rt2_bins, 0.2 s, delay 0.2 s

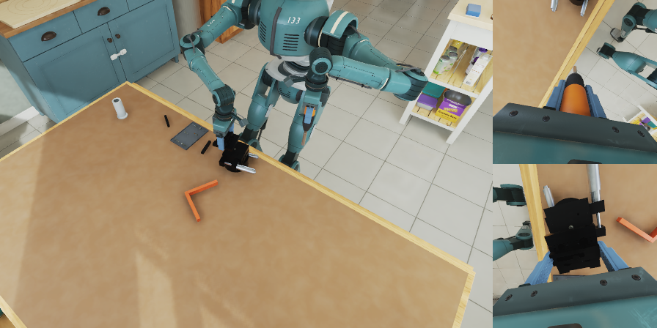R 487 29 125, 0 0 -100, 96 27 0, 82. L 350 289 293, 0 0 -100, -94 -35 0, 35. Base. Camera 1122 616 1019, -50 -39 -77, -61 79 0

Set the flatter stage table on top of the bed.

0 125 137 125 128 128 128 89 128 128 128 128 128 128 195 128 128 128
